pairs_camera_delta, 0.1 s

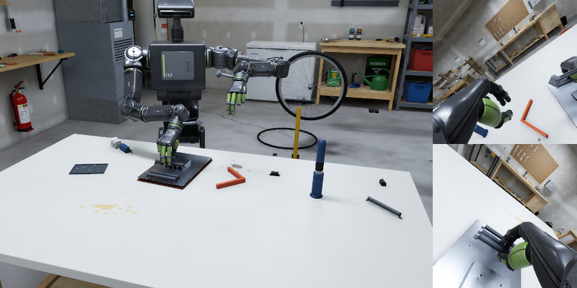R -196 75 1600, -7 98 20, -38 16 -91, 9, tips 15 36 124, 24 60 125, 6 60 125, -10 43 56, -22 42 51. L 65 -136 1598, -8 100 3, 19 -2 98, 16, tips 15 -32 124, 24 -62 126, 7 -62 125, -10 -40 66, -21 -39 59. Base. Camera 1476, 0 -93 -36

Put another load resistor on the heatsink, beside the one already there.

R: position x=-1 y=+7 z=+3 rotation rx=+0.3 ry=-0.1 rz=+1.1 grip=-9 thumb thumb_x=+2 thumb_y=+16 thumb_z=-5 index index_x=-2 index_y=-10 index_z=-4 middle middle_x=+0 middle_y=-7 middle_z=-3 ring ring_x=+0 ring_y=+0 ring_z=+0 little little_x=+0 little_y=+0 little_z=+0 | L: position x=+0 y=+0 z=+0 grip=-1 thumb thumb_x=+0 thumb_y=+0 thumb_z=+0 index index_x=+0 index_y=+0 index_z=+0 middle middle_x=+0 middle_y=+0 middle_z=+0 ring ring_x=+0 ring_y=+0 ring_z=+0 little little_x=+0 little_y=+0 little_z=-1 | base forward=+0 left=+0 turn_left=+0.0
